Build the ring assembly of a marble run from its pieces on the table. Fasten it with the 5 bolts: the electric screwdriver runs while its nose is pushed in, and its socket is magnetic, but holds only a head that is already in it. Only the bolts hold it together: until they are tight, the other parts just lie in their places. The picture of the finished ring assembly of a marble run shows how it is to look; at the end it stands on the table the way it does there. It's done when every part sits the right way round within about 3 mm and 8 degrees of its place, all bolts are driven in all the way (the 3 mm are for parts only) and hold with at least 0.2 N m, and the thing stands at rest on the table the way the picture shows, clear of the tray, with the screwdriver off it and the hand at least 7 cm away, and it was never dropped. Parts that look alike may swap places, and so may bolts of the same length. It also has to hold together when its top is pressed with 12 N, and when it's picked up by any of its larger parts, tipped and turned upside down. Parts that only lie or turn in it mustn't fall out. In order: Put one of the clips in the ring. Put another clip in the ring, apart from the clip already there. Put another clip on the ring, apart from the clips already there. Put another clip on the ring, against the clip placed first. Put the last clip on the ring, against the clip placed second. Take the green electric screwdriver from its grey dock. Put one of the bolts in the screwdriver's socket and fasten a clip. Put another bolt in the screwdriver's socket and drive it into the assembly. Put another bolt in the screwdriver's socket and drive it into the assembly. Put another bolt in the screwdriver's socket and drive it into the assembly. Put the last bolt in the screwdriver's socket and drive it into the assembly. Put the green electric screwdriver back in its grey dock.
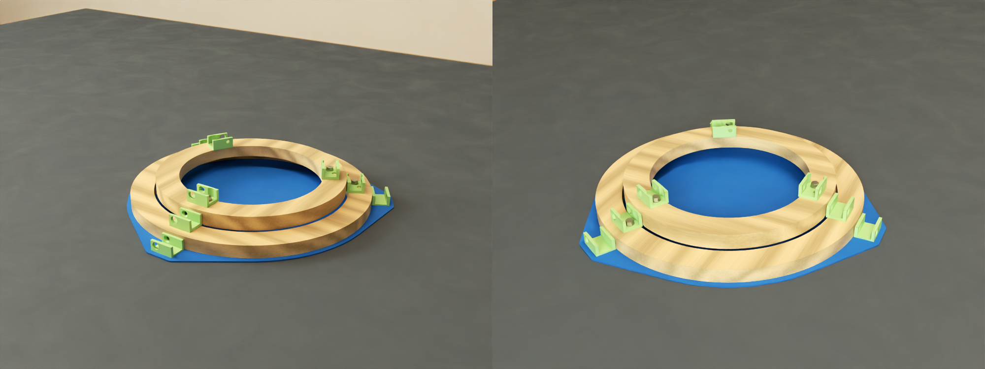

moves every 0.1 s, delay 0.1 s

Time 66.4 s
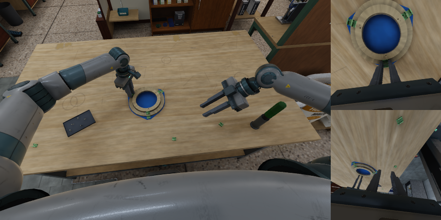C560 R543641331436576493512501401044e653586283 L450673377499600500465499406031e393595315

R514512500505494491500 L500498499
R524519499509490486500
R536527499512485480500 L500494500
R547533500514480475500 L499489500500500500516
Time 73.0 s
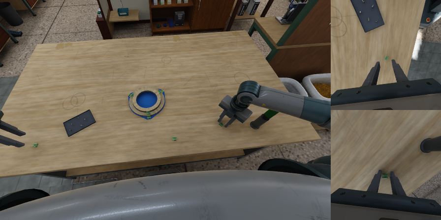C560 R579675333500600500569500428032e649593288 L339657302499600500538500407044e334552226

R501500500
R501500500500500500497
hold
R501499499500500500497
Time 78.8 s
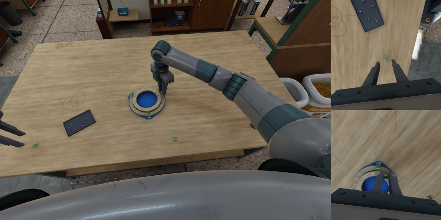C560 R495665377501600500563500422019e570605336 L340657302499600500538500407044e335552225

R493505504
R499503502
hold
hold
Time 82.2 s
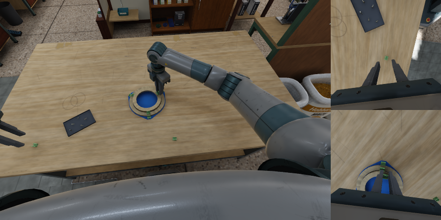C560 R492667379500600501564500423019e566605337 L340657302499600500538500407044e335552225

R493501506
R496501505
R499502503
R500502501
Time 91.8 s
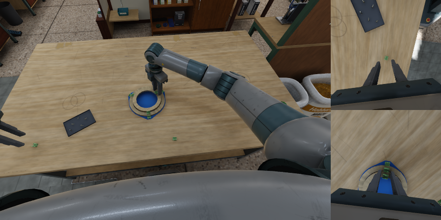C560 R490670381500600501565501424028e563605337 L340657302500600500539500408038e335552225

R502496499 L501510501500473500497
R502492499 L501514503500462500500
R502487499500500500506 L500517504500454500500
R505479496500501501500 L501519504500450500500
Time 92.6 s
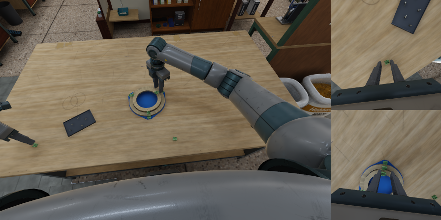C560 R493660378498600501563502422034e572604337 L340668303500600499596499472032e335559230

R542465467498507508500 L503518501501484500500
R544469463497509511500 L502514500500492501500
R545475459495511513500 L501510500500497501497
R545481456494513516500 L500506500
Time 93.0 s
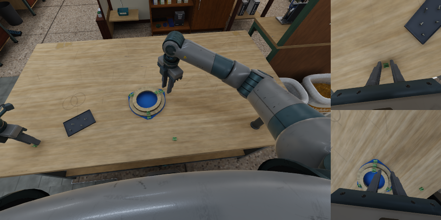C560 R508648366485599500554508416034e593603333 L340674304500600499600500491029e335562232

R547487454493515518500 L500502499500500500497
R547491453492516520500
R546492453491517521500 L501499499500500500497
R546491454489516521500
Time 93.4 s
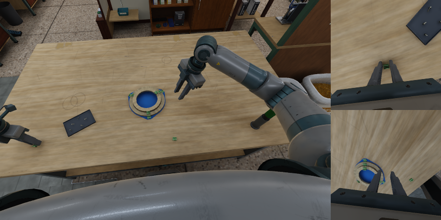C560 R521644353467594497539511409034e619606315 L340675304500600499600500491023e335562232

R547490455488516521500 L501499500501500500497
R546490459488515519500
R542491462489513518500 L500499499500500500497
R533493469491510514500
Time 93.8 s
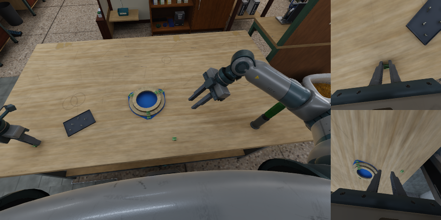C560 R538641337444582494518505402034e643601292 L339675304501600500600499491019e335562233

R523495478494507510500
R513497487496504506500
hold
hold
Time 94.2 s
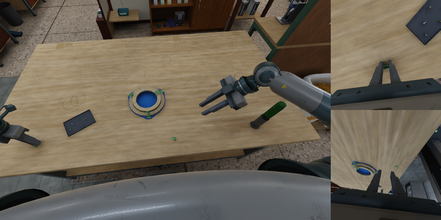C560 R543640332436577493511501401034e651595281 L339675304501600499600499491019e335563233

hold
hold
hold
R501500499
hold
hold
hold
R501499499
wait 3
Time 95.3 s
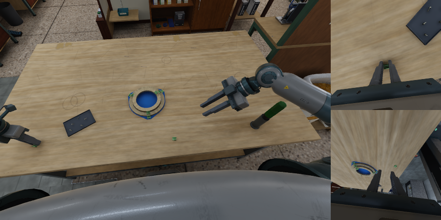C560 R544640332436576493511500401034e651595281 L339675304500600499600499491019e335563233

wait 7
L501498500500500500490
L501496500500500500490
L501493500500500500490
L501487499
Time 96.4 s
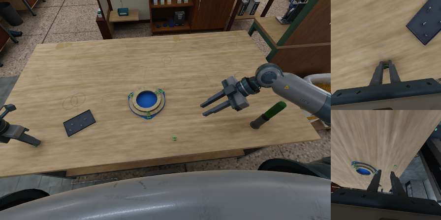C560 R544640332436576493511500401034e651595281 L339674304501600499600499491019e335562233

L501481499
L505475500501503500500
L512471503501507500500
L523473507500514500500
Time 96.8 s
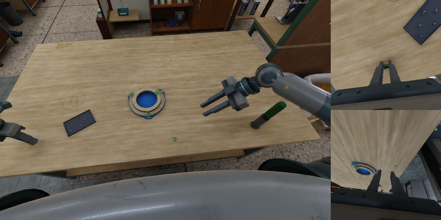C560 R544640332436576493511500401034e651595281 L341666305500600500599500487019e335559231

L535478511500521500500
L547486516500529500500
L555493520500535500500e502516525
L559497522500539500500
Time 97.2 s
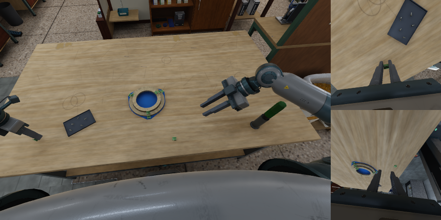C560 R544640332436576493511500401034e651595281 L357662311500600500589500455019e335561234

L562499523500541500500
L564500522500541500500
L566500522500541500500
L566500522500541499500
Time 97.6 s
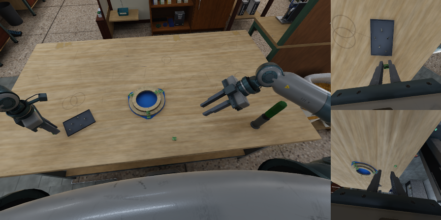C560 R544639332436576493511500401034e651595281 L375662318500600500564500423019e337568246

L565500522500541499500
L563501522500541499500
L564501521501541500500
L565501521501541500500
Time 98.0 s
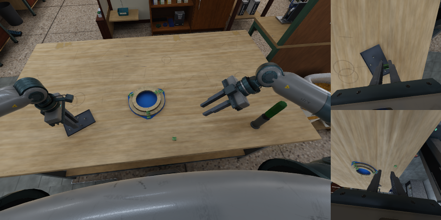C560 R544639332436576493511500401034e651595281 L398662326500600500515500401019e342578261

L566501521501541500500
L566500521500541500500
L565500521500541500500e535516556
L565498523500541500500
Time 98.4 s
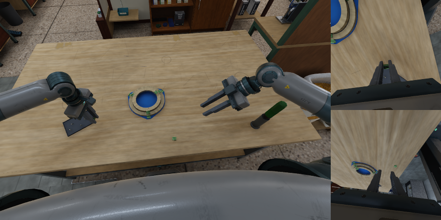C560 R544639331436576493511500401034e651595281 L420663333500600499468499405019e352585279

L565498524501541500500
L564498523501541500500
L563498521501541499500
L563498520500541499500
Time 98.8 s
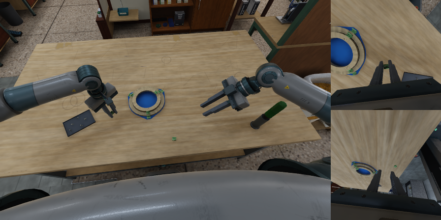C560 R543640331436576493511500401034e651595281 L439663340500600500432500426019e366589297

L565499520500540500500
L561501520501538500500
L555503519501535500500
L544505516501529500500
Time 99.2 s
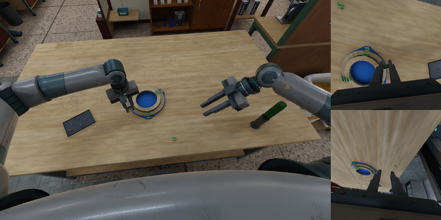C560 R543640331436576493511500401034e651595281 L459663347500600499407499463019e382589311

L533506512501522499500
L521507507501514499500
L511506504
L505504501500503500500
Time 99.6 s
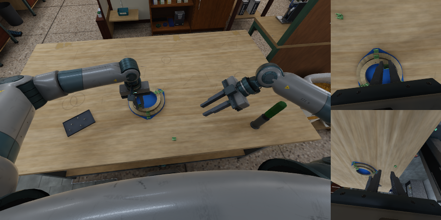C560 R543640331436576493511500401034e651595280 L468666351500600500402500482019e390590316

L501502500500501500500
hold
hold
hold
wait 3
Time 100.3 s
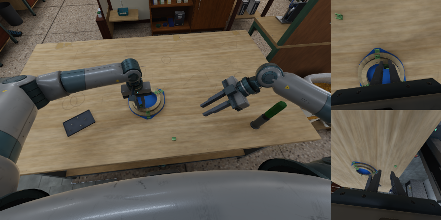C560 R543640331436576493511500401034e651595280 L468666351500600500401500483019e391590317

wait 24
L503499497
L510499494
L516500492
L520500491
L518501492
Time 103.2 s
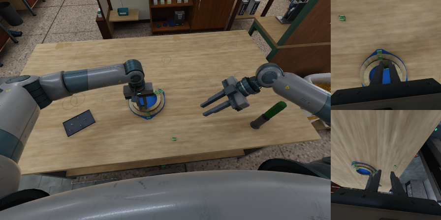C560 R543640331436576493511500401034e651595281 L474666349500600500401500483019e394591318

L513502494
L508503497
L504503498
L501503499
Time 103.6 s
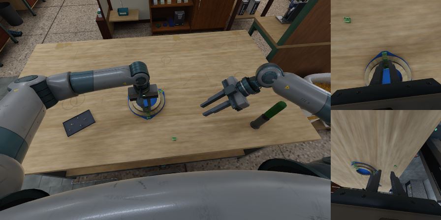C560 R543640331436576493511500401034e651595281 L476667348500600500401500483019e397593319

L500503499
L500502500
L500501500
L500501500
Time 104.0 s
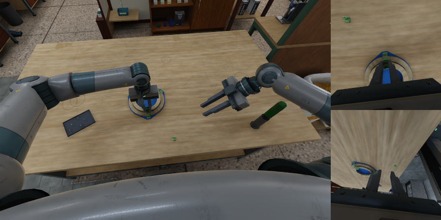C560 R543640331436576493511500401034e651595281 L477668348500600500401500483019e397593319

hold
hold
L499502500
hold
L499502499
hold
L499503499
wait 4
